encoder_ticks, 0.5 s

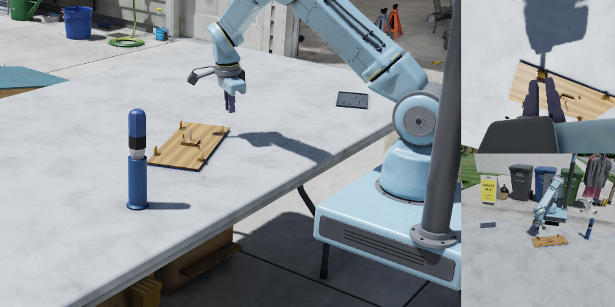R joints -12 48 -29 90 5 59 84, 619 -74 84, -5 -8 -100, -84 54 0, 11. Torso joints 460. Base. Camera -467 1405 680, 55 -75 -37, -80 -60 4
1911,2595,1718,3067,2110,2720,3000,11,460,0,0,2048

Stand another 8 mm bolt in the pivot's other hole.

2123,2555,1880,3091,2098,2675,2605,11,460,0,0,2048
